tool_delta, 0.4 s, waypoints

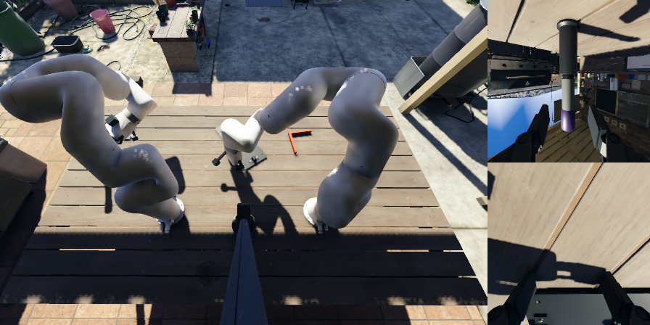R -48 774 407, 0 100 0, -54 0 84, 89. L -617 630 431, -72 26 -65, 67 0 -74, 56. Camera 788, 0 89 46, 100 0 0

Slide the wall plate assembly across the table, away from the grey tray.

R487498500500500494500 L500500500
